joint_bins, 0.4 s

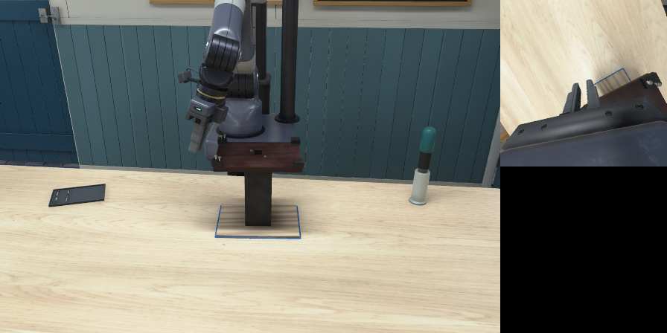R joints -3 30 81 -18 68 113, 530 -38 228, 4 -30 -95, -97 20 -11, 14. Torso joints 466. Base. Camera 1507 202 649, -90 -10 -43, -11 99 -1

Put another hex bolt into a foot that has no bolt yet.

185 116 166 174 69 93 32 128 128 128 128
